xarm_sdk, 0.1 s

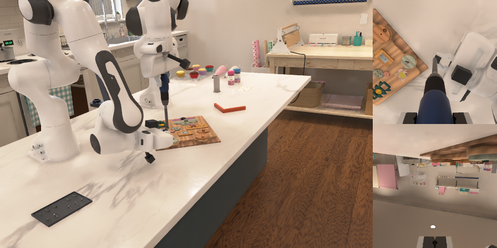R 486 -211 107, 33 93 -15, -94 33 0, 2. L 489 -200 300, 0 0 -100, 6 -100 0, 35. Camera 1167 -1151 567, -50 80 -35, 86 51 -6
right.set_servo_cartesian([486.0, -210.9, 107.0, -179.3, 81.2, -108.8])
right.set_gripper_position(17)
left.set_servo_cartesian([489.2, -199.9, 299.8, 179.9, -0.1, 3.3])
left.set_gripper_position(367)

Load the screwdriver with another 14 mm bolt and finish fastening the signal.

right.set_servo_cartesian([486.1, -210.6, 108.4, -179.3, 81.2, -108.7])
right.set_gripper_position(0)
left.set_servo_cartesian([489.1, -200.1, 300.7, 179.9, -0.2, 3.3])
left.set_gripper_position(261)
